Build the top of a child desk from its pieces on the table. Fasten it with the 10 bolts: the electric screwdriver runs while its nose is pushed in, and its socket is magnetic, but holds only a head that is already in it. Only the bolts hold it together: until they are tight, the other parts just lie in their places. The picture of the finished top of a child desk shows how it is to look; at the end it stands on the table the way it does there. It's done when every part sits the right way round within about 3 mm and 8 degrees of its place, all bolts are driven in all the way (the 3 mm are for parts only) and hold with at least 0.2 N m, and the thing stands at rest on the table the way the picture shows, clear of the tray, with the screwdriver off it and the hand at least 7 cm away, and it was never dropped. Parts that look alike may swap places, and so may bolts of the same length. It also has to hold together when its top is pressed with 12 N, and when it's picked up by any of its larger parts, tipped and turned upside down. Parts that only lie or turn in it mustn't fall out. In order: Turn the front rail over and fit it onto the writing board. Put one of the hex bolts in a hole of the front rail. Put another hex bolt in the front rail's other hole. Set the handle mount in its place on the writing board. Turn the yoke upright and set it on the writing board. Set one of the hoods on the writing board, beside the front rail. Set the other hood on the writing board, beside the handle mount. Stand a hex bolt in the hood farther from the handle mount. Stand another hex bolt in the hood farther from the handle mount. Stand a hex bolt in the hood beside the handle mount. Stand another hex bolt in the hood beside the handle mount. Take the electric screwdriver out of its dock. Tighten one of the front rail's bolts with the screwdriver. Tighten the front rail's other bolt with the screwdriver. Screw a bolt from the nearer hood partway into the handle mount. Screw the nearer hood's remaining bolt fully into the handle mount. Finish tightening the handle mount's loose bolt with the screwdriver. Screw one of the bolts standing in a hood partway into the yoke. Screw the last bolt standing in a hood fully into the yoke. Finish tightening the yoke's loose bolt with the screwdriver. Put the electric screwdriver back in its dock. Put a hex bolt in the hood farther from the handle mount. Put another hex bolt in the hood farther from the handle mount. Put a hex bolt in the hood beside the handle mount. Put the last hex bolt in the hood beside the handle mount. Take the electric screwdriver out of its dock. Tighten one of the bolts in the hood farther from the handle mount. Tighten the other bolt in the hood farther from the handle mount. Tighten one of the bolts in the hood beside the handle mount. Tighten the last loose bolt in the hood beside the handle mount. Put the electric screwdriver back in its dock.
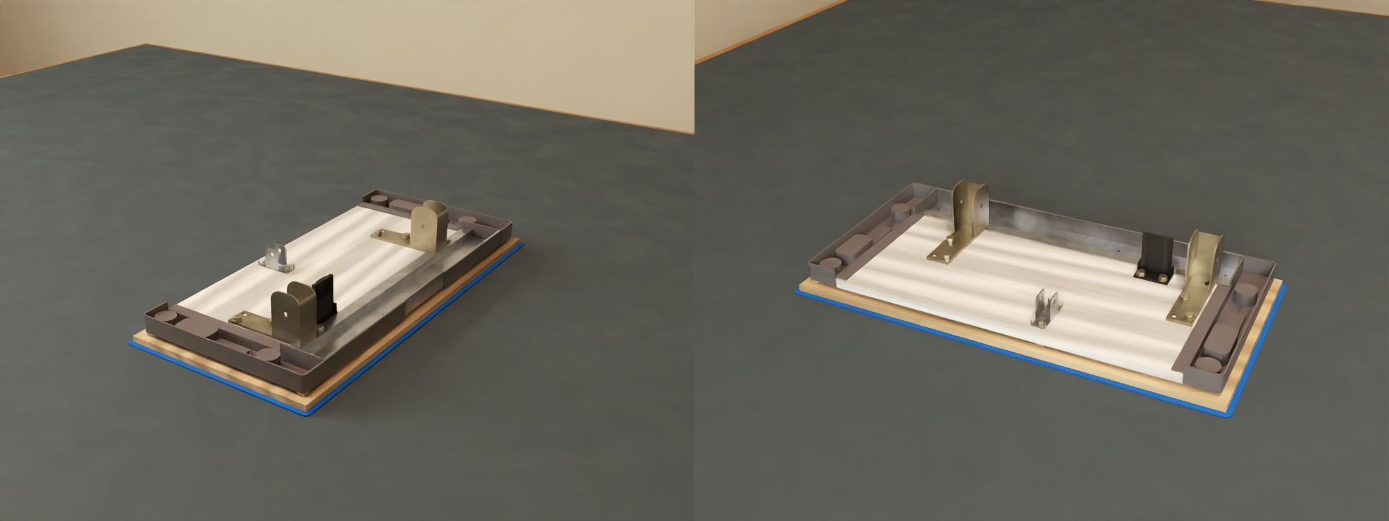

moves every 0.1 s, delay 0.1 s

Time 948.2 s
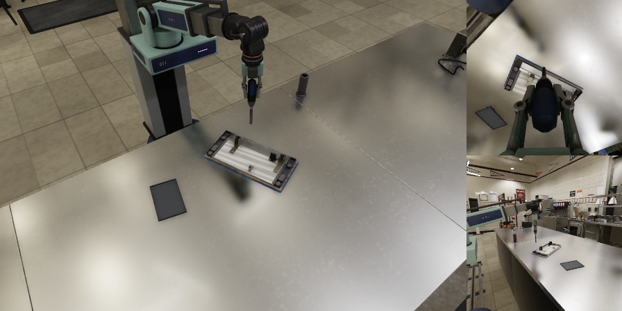C548 R513667470502600500600498499030e496616488

R466508463
R473509470501500501500
R481509478
R488508486
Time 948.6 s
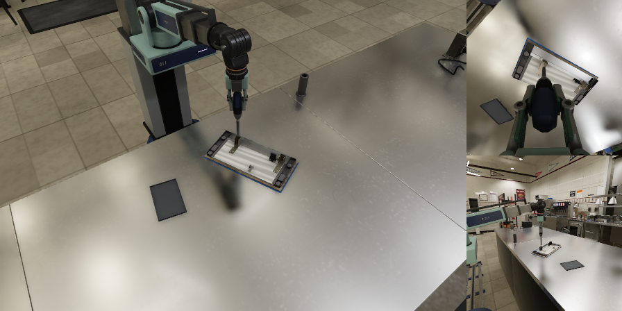C548 R502670458502600501600498499030e488618477

R493505493
hold
R499501499
R500500500
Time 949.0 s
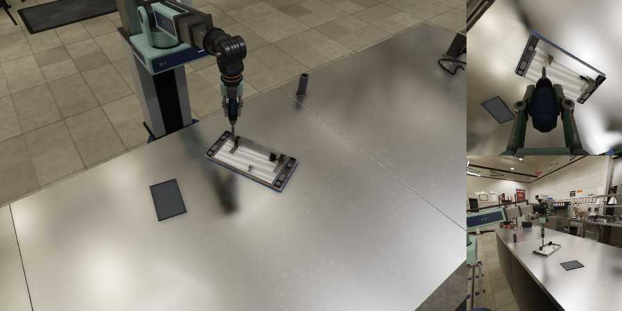C548 R500672455501600501600499499030e487620476

hold
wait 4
R500499500501500500500
hold
hold
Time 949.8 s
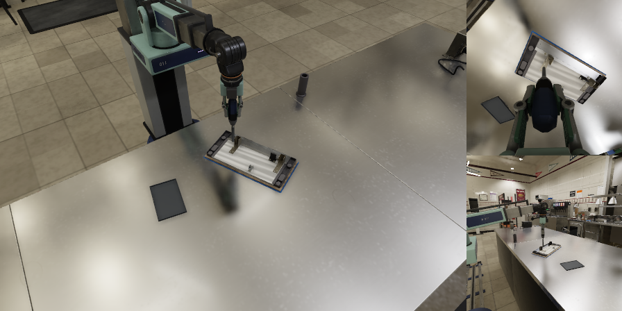C548 R500672455501600501600499499030e487620475

hold
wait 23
R500502500
R501507501
R501512501
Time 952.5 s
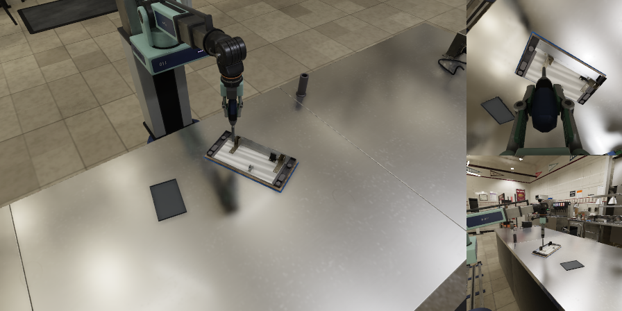C548 R500673455501600502600499499030e487620475

R501516501
R500516500
R500513500
R500509500
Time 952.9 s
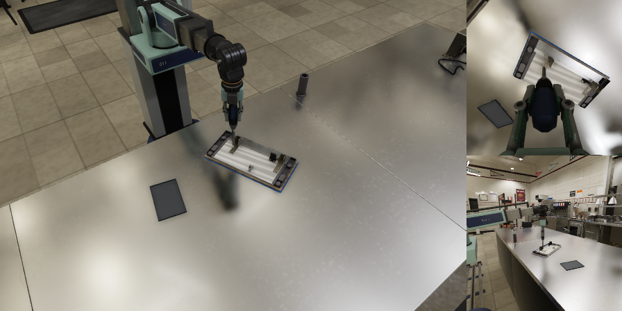C548 R500678455501600502600499499030e487625476

R500505500
R500504500
R500503501
R500503501
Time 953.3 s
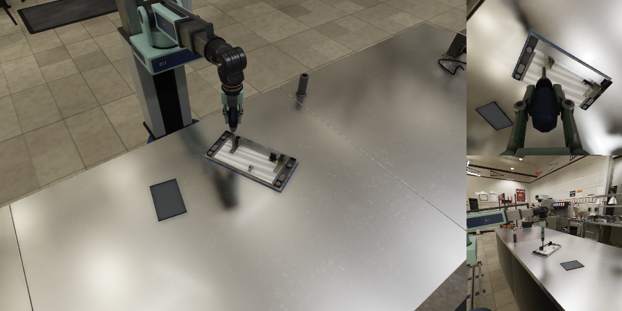C548 R500680455501600502600499499030e487627476

R500503501
R500503501
R500505501
hold
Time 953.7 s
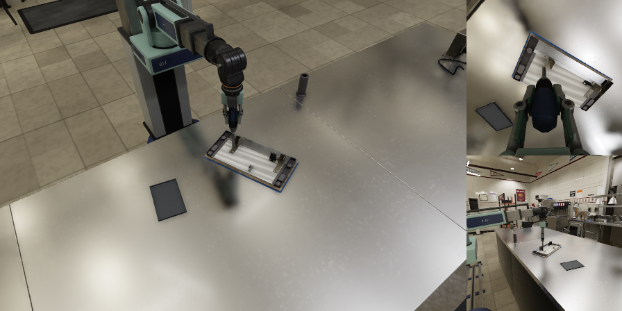C548 R500681456501600501600499499030e487627476

R500505500
hold
hold
hold
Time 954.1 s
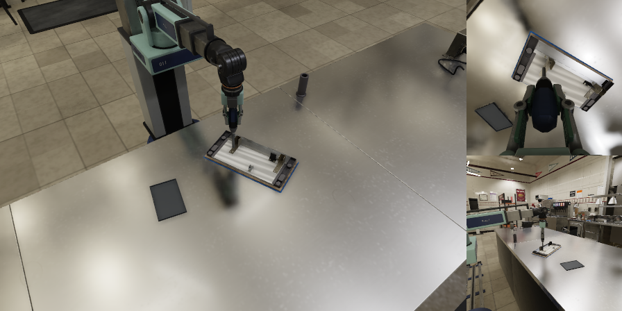C548 R500681456501600501600499499030e487628476

hold
hold
hold
hold
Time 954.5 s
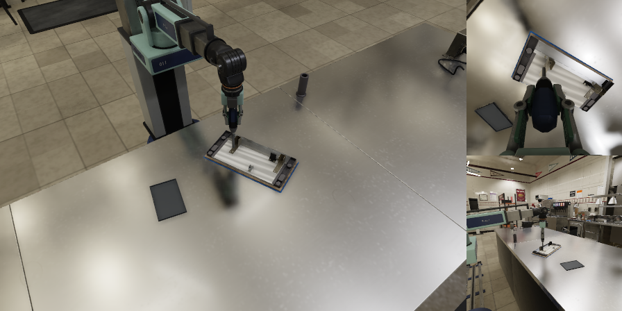C548 R500681456501600501600499499030e487628476

hold
hold
hold
hold
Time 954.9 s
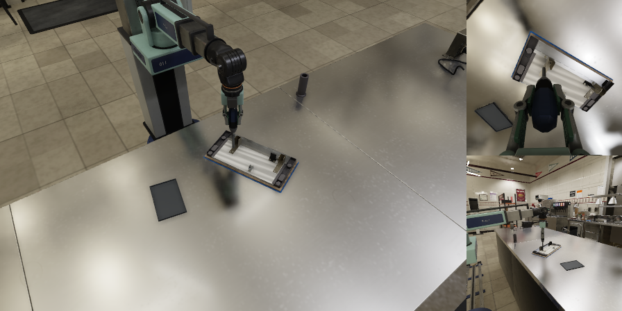C548 R500681456501600501600499499030e487628476

hold
hold
hold
hold
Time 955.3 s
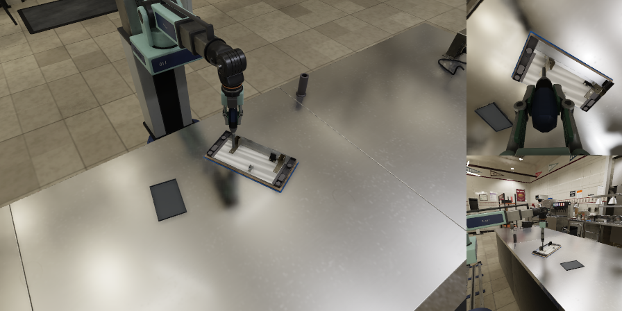C548 R500681456501600501600499499030e487628476

R500502501
R500501501
R500499501
R500499500
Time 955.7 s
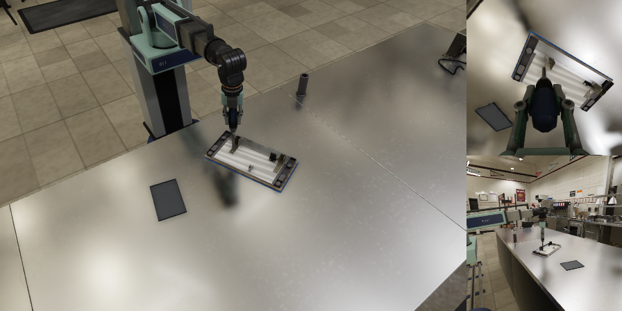C548 R500681456501600501600499499030e487628476

hold
hold
hold
hold
hold
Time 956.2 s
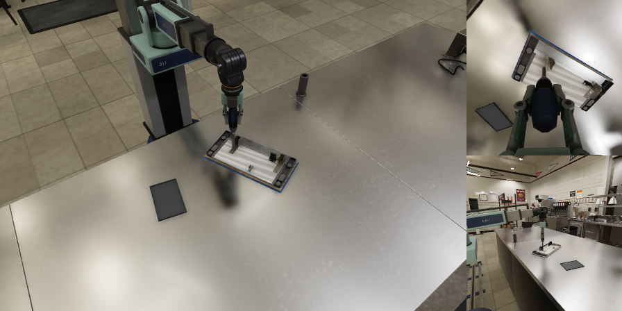C548 R500681456501600501600499499030e487627476

hold
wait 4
R500503500
R500505500
R501507500
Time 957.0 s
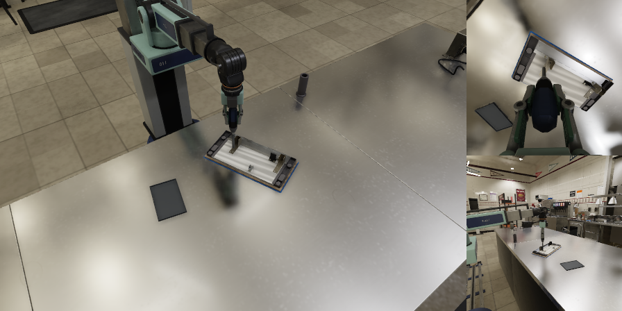C548 R500682456501600501600499499030e487628476

R501507500
R501506500
hold
R500505500
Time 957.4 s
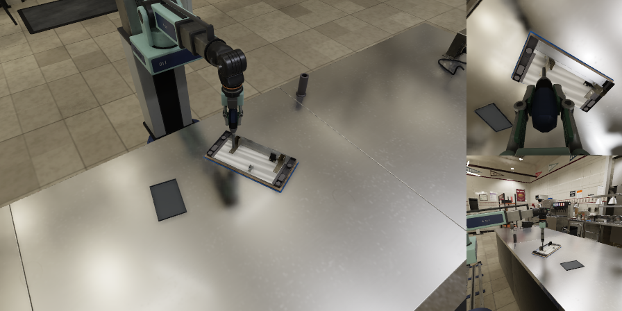C548 R500682456501600501600499499030e487628476

hold
hold
hold
R500505500
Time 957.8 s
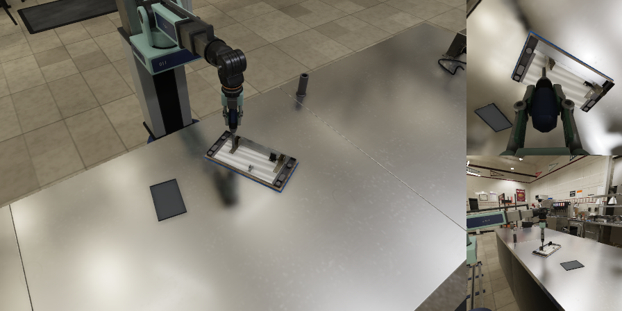C548 R500682456501600501600499499030e487629476

hold
hold
hold
R500505500
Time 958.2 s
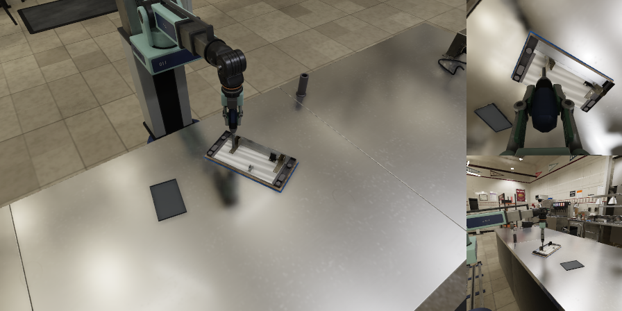C548 R500682456501600501600499499030e487629476

hold
R501505500
hold
R501505500
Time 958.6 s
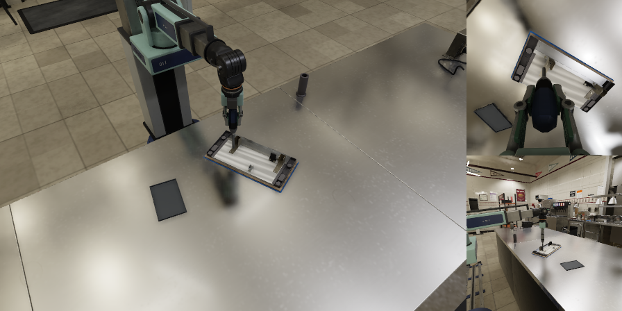C548 R500682456501600501600499499030e487629476

hold
R500505500
hold
R500505500500501500500
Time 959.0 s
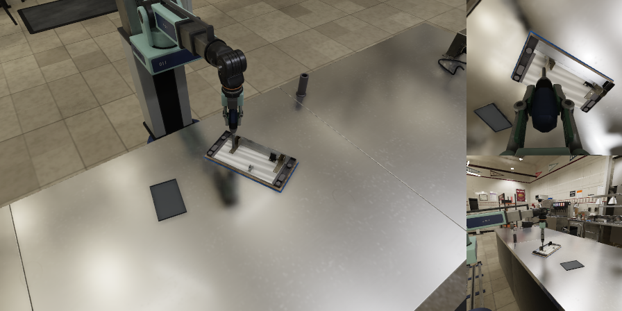C548 R500682456501600501600499499030e487629476

hold
R500502500
R500500500
R500498500
R500498500
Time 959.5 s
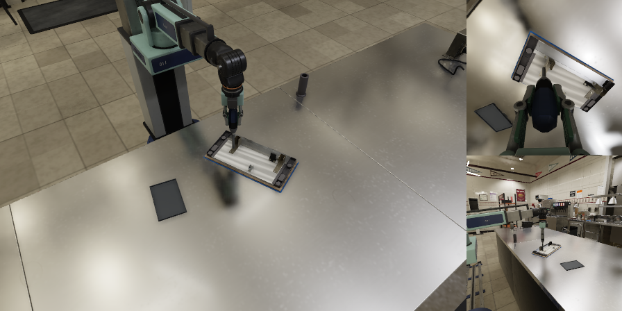C548 R500682456501600501600499499030e487628476

hold
hold
hold
hold
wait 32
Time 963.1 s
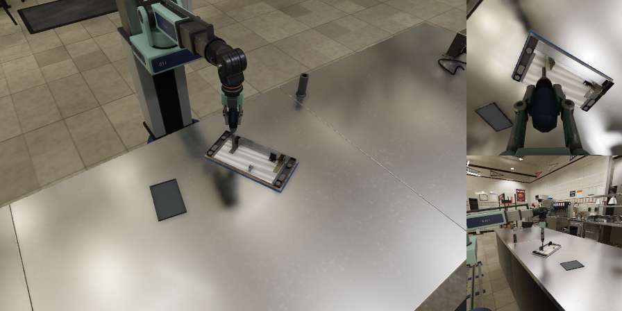C548 R500681456501600501600499499030e487628476

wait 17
R500500500
R500499500
R500497500
R500495500
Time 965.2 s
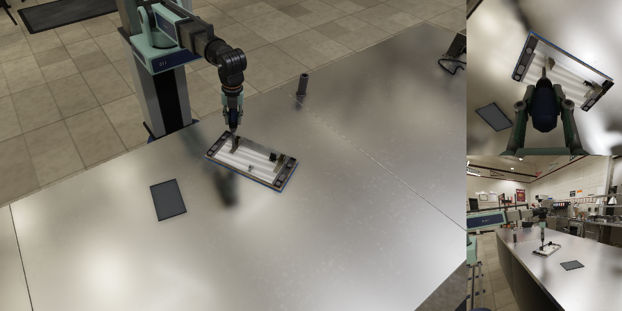C548 R500681456501600501600499499030e487628476

R500490499
R500485497
R499484493
R499484490
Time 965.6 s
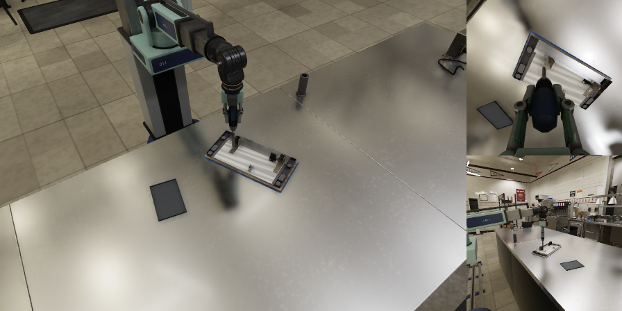C548 R500677454501600501600499499030e487625475

R499486488
R499488487
R499491489
R499495492
